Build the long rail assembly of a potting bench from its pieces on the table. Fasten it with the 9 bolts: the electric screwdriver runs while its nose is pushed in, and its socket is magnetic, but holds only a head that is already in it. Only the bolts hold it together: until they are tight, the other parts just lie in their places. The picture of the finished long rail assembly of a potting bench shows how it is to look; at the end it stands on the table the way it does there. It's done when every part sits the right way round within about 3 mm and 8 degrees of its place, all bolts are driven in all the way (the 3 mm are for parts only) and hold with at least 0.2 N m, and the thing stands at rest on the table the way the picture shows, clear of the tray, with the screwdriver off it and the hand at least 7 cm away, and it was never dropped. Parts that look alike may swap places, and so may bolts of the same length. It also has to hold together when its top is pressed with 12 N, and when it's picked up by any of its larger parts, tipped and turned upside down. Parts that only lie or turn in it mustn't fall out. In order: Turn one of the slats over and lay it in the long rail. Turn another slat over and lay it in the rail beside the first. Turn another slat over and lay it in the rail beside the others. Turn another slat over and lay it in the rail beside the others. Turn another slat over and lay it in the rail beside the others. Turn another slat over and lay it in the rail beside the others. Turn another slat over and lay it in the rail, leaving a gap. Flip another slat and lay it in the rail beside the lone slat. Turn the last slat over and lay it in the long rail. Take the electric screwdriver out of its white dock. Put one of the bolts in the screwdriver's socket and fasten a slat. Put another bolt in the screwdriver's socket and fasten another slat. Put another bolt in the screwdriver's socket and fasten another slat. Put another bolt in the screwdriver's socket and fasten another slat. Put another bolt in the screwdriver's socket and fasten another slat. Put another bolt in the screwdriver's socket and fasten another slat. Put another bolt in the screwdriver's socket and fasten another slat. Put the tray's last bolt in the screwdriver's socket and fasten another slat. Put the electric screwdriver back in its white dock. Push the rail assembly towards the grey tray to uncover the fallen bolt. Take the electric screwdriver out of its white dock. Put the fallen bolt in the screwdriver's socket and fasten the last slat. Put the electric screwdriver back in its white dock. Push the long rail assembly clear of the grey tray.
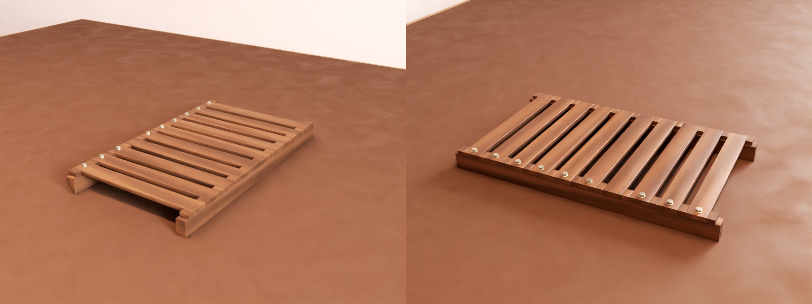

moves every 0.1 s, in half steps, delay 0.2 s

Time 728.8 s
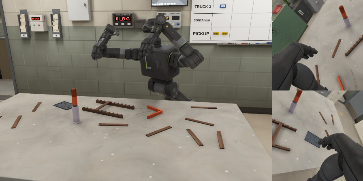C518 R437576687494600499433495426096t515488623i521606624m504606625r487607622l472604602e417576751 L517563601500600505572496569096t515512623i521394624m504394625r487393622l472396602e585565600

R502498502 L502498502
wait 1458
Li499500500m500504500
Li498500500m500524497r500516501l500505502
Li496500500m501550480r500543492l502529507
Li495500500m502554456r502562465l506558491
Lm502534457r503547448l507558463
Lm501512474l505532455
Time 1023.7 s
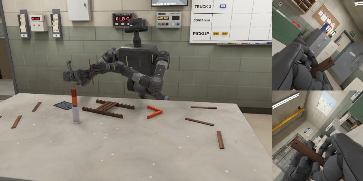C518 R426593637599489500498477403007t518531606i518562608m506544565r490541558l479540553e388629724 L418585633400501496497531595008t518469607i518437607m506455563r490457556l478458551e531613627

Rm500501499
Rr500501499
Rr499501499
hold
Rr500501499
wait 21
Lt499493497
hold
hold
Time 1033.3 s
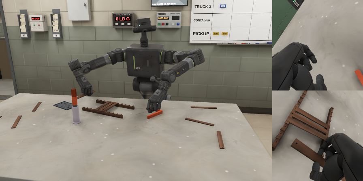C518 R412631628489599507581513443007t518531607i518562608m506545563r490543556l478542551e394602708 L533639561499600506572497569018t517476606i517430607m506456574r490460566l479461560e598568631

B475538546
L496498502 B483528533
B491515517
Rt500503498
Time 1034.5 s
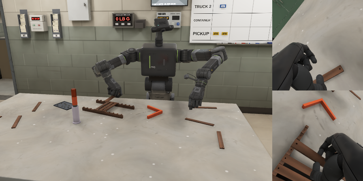C518 R455631618488599505589513457007t517531606i518562608m506545563r490543556l478542551e427602691 L585639572499600505560497580018t517476606i517430607m506456574r490460566l479461560e641568653

hold
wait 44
R500506502
R502522502496500502500
R502540500494500503500
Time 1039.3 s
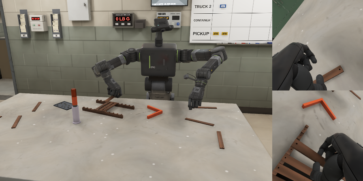C518 R454631618488599505589513457007t517531606i518562608m506545563r490543556l478542551e427602691 L584639572499600505560496580018t517476606i517430607m506456574r490460566l479461560e641568653

R502552500492502503500
R500558500492502503500
R502556502494500503500
R502546502496500504500
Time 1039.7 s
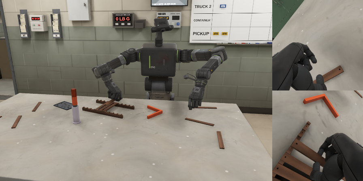C518 R455639617487599502589513456007t517531606i518562608m506545563r490543556l478542551e427606694 L584639572499600505560496580018t517476606i517430607m506456574r490460566l479461560e641568653

R502532504
R500518504498500500500
R502506500
Rt500502500
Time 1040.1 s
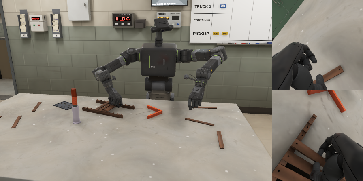C518 R455649618485599499589513456007t517531606i518562608m506545563r490543556l478542551e427610696 L584639572499600506560496580018t517476606i517430607m506456574r490460566l479461560e641568653

R506504499
R506504499
hold
R502504500500500498500i501493497
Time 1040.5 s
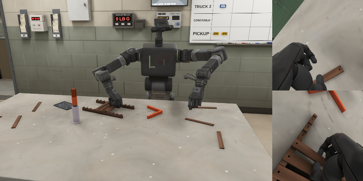C518 R455650617485599498589513456007t518531606i518562608m506545563r490543556l478542551e427611696 L584639572499600505560496580018t517476606i517430607m506456574r490460566l479461560e641568653

R502504500498500496500
Rt500503499
R502506502500500496500i501494497
R502506502501500494500
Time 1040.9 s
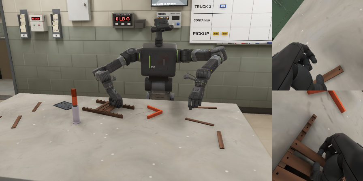C518 R456650617486599498589512455007t518531606i518561608m506545563r490543556l478542551e427611696 L584639572499600505560496580018t517476606i517430607m506456574r490460566l479461560e641568653

hold
R502506500
R502506498
hold
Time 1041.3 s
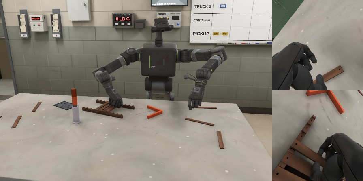C518 R456650617489599498589509455007t518531606i518561608m506545563r490543556l478542551e427611697 L584639572499600505560496580018t517476606i517430607m506456574r490460566l479461560e641568653

hold
Rt500502500i501497499
Rt499500500i500499500
Rt500499500i500501500
Rt500498500i500502500
Rt500497500i500502499
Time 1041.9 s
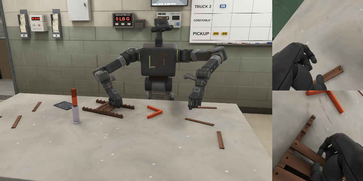C518 R456650617489599498589509455007t518531606i518562608m506545563r490543556l478542551e427611696 L584639572499600505560496580018t517476606i517430607m506456574r490460566l479461560e641568653

R502506502t499497501i499503500
Rt499497501
hold
R500496502t499496502i500503500m500499503r500499502l500499501
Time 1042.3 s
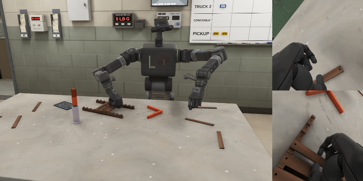C518 R456650616489599498589509455011t519528605i518564608m506545563r490543556l478542551e427611696 L584639572499600506560496580018t517476606i517430607m506456574r490460566l479461560e641568653

R502482500t499495502m500499506r500499503l501497503
R502468500t498496502m500500507r500498507l501498505
R500460502500500500500t499500500m500500506l500499503
R500466504t500502500m500500505r500499503l500500502
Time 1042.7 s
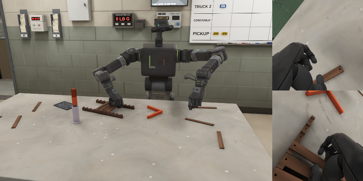C518 R456649616489599498589509455016t517524606i517567608m506544566r490542557l478540552e428611696 L584639572499600506560496580018t517476606i517430607m506456574r490460566l479461560e641568653

Rt501503500m500500504r500500502l500500502
Rr500500502
hold
Rr500500502l500500502
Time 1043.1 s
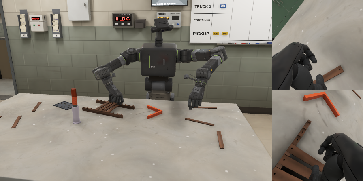C518 R456643617489599498589509455016t517525607i517568608m506544573r490540563l479539556e427609695 L584639572499600505560496580018t517476606i517430607m506456574r490460566l479461560e641568653

hold
Rl500500502
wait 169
L500504502
L502516502
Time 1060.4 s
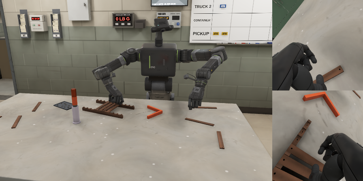C518 R456643616489599498589509455015t517526607i517568608m506544574r490540566l478539560e427609695 L584639572499600505560496580018t517476606i517430607m506456574r490460566l479461560e641568653

L504536502
L504558500
L504568500
L504562502e489528491
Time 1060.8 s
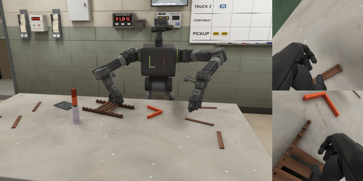C518 R456643616489599498589509455015t517526607i517568608m506544574r490540566l478539560e427609695 L585644572499600506560496580018t517476606i517430607m506456574r490460566l479461560e641570653

L502548502498500500500
L502534502
L500522502
L500508500
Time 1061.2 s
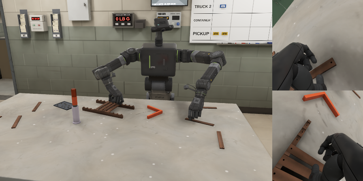C518 R456643616489599498589509455015t517526607i517568608m506544574r490540566l478539560e427608695 L585657572499600505560497580018t517476606i517430607m506456574r490460566l479461560e640575651

hold
Li500499501
hold
hold
hold
Li499498501
Lt499500501
Li499498502
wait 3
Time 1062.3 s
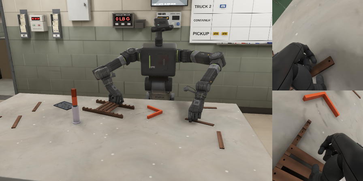C518 R456643617489599498589509455015t517526607i517568608m506544574r490540566l478539560e427609695 L585659571499600505560497580018t517476607i517431608m506456574r490460566l479461560e639577651

R500496502 Lt500497500i500502501
R500492502502500496500 Lt500497499i500503500m500500499
R502488500505502493500 L500502502t501494498i501505498m500500497r500500497l500500497
R504484500505504489500 Lt501493497i501507497l501500497
R506478501508506485500 Lt501497499i501503499m500500497r500500497
R506472501510506481500 Lt501496499i501504499m500500497r500500497l501499498
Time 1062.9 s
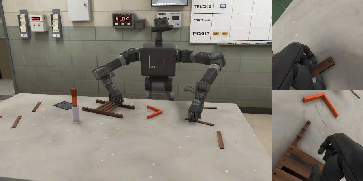C518 R456642617491600500589508455015t517526607i517568608m506544574r490540566l478539560e428608695 L585659571499600505560497580013t517473606i517433607m506456573r490460565l479461559e639577651

R508472499511508479500 Lm500500497l500500498
R506472501511508479500 Lt500496499i500505499m500500497r500500497l500500498
R506472501512508479500t500499500 Lt500495499m500500497r500500497l500500498
R506470501512506479500 Li501506499m500500497l500499498
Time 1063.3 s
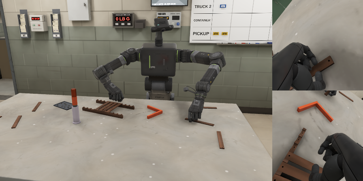C518 R458638617504600506587499451015t517526607i517568608m506544574r490540566l478539560e429608693 L585659571499600505560497580008t518469605i518437606m506456569r490460561l479460556e639577651

R508472501512506479500 Lt501494498m500500497r500499497l500499498
R508474501511508479500 L500498502i501507498m500500497l500499498
R508474501511508479500i500501500 Lm500499498
R508474501512508479500 L500496504m500499498r499499499l500499499
